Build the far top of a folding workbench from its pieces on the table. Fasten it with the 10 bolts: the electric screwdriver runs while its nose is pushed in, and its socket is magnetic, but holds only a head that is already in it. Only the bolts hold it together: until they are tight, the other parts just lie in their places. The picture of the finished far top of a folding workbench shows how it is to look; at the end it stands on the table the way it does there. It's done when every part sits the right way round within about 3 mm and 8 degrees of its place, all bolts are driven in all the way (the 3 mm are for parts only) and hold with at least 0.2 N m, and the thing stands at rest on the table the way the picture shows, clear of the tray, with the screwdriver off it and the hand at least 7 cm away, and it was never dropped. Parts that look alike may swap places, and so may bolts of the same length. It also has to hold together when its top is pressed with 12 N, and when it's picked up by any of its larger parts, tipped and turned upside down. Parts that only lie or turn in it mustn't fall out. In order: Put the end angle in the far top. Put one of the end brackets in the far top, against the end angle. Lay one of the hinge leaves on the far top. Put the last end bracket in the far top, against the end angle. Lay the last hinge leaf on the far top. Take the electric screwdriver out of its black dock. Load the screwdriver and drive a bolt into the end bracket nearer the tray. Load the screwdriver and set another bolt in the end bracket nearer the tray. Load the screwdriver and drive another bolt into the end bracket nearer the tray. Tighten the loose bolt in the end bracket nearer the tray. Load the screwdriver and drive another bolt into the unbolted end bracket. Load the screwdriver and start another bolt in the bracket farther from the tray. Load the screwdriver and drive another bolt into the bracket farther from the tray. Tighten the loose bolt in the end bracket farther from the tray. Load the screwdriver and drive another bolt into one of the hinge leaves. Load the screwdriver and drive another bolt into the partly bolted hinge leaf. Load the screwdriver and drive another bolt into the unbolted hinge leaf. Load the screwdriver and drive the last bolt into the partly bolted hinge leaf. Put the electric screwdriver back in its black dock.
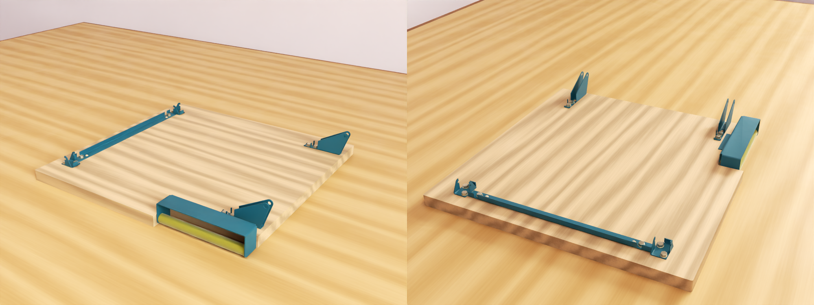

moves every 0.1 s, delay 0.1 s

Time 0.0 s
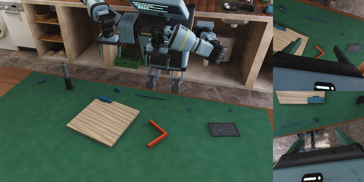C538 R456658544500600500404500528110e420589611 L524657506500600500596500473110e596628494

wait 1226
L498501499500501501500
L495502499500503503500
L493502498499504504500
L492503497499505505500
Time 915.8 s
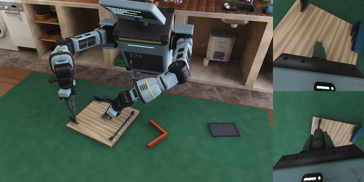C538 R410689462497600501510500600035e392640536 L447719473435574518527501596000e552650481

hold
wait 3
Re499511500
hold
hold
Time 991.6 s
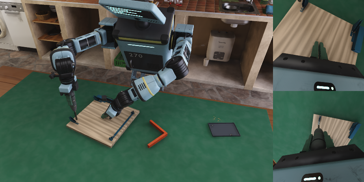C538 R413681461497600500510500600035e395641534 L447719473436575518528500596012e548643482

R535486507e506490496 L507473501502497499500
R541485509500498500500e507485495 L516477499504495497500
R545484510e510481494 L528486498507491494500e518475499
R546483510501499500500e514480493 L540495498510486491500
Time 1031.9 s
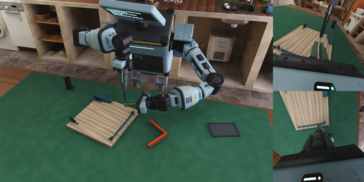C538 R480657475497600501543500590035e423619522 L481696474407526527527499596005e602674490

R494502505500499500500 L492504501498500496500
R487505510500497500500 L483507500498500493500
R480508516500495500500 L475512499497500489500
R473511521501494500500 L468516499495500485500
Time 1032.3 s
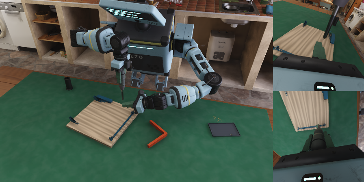C538 R476659478497600501540500592035e419620524 L475699474410534526527499596000e598672488

R469514526501493500500e463507518 L463520498494500482500
R467517528500493500500 L461520499494500481500
R466516528500493500500 L462519501494499481500
R466514528501492500500 L467517500494499483500
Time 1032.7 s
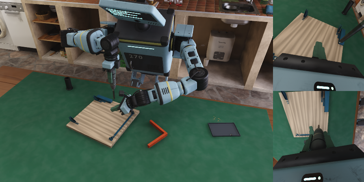C538 R462666489497600501530500595035e403624531 L459707474422559523528500596000e578659480

R466513528501492500500 L473516499495500486500
R466514527500492500500 L482516499497500490500
R467514526500493500500e470510532 L489515500498500494500
R473513523501494500500 L495512500
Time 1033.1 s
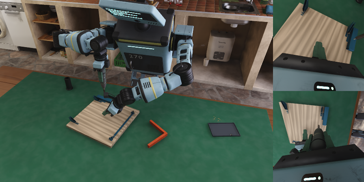C538 R446673501497600500518500598035e387630543 L448715473435574518527500596000e557652480

R478512519501495500500 L499508500
R484511513500496500500 L500506500
R490509508500497500500 L500504500
R495508505 L499503500
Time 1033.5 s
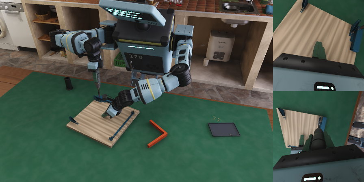C538 R437679509497600501511500599035e378635555 L447719474436574518528501596000e554654481

R499507502 L499503499
R500504500 L500503500
L500502500
L500503500
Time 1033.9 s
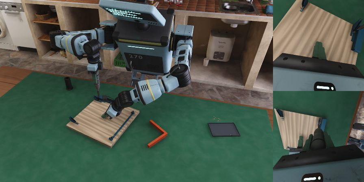C538 R437682510497600501510500599035e377636556 L447719473435574518528501596000e554655481

L500504500
hold
hold
hold
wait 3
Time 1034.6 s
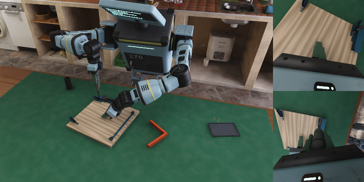C538 R437682510497600501510500599035e377636556 L447719473435574518528501596000e554655481

hold
hold
hold
hold
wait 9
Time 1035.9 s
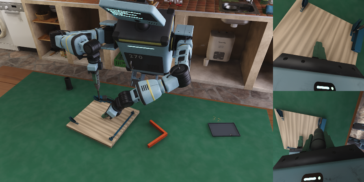C538 R437682510497600501510500599035e377636556 L447719473435574518528501596000e554655481

hold
hold
hold
hold
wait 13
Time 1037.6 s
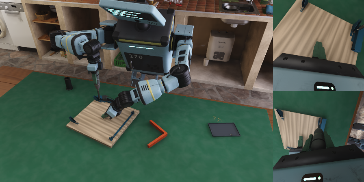C538 R437682510497600501510500599035e377636556 L447719473435574518528501596000e554655481

hold
hold
hold
hold
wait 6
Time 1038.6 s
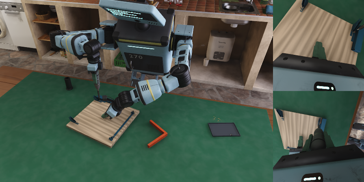C538 R437682510497600501510500599035e377636556 L447719473435574518528501596000e554655481

hold
hold
hold
hold
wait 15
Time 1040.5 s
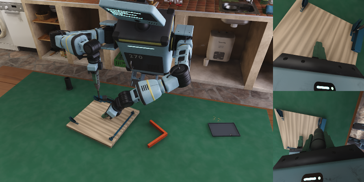C538 R437682510497600501510500599035e377636556 L447719473435574518528501596000e554655481

hold
hold
hold
hold
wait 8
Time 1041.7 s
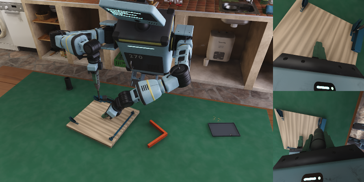C538 R437682510497600501510500599035e377636556 L447719473435574518528501596000e554655481

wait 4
R500500500
R500501499
R500502499
R501504500
R501505500
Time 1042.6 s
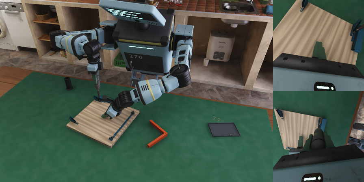C538 R437682510497600501511500599035e377636556 L447719473435574518528501596000e554655481

R500507499
R500508499
R499507500
R499504500
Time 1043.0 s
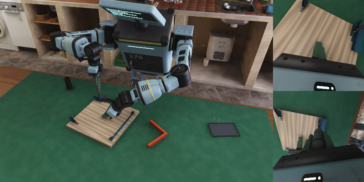C538 R437686510497600501510500599035e377638555 L447719473435574518528501596000e554655481

R499503499
R499502499
hold
hold
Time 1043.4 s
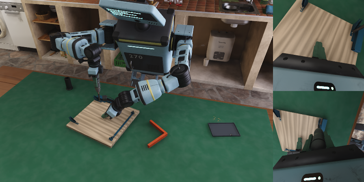C538 R437687510497600501510499599035e377639556 L447719473435574518528501596000e554655481

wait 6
R500500500
hold
R499501500
hold
hold
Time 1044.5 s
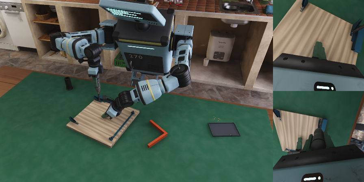C538 R437687510497600501510500599035e377639556 L447719473435574518528501596000e554655481

R499500499500500501500
R500500499
R501500499
hold
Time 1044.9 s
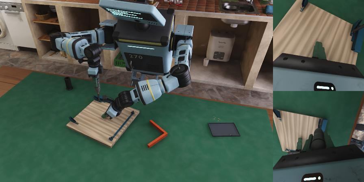C538 R436688509497600501511500599035e377639556 L447719473435574518528501596000e554655481

R500500500
R500500501
hold
R499500500
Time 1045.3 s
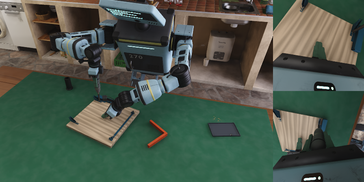C538 R437688510497600500510500599035e377639556 L447719473435574518528501596000e554655481

R499500499
hold
R500500499
R500500500
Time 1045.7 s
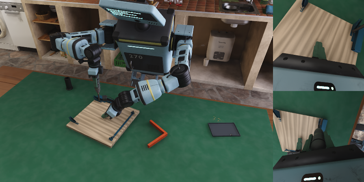C538 R436688510497600500511500599035e377639556 L447719473435574518528501596000e554655481

hold
hold
hold
Re502538494
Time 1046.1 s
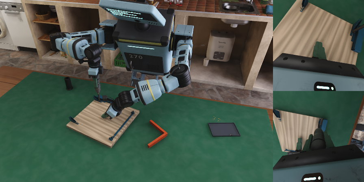C538 R436688510497600500510500599035e377640556 L447719473435574518528501596000e554655481

hold
hold
hold
hold
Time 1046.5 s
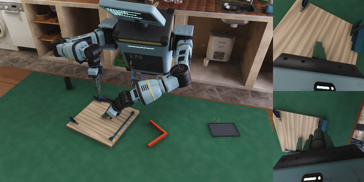C538 R436688510497600500511500599035e377649554 L447719473435574518528501596000e554655481

R500500499
R500501500
R499501500
hold
R499500499
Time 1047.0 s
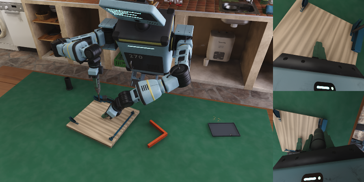C538 R436689510497600500510500599035e377649554 L447719473435574518528501596000e554655481

hold
R500501499
hold
R500500499
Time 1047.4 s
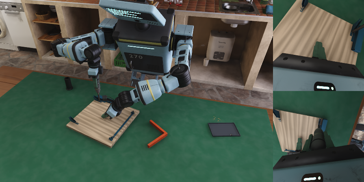C538 R436689509497600501511500599035e378649554 L447719473435574518528501596000e554655481

R501500499
hold
R500501500
R500500501
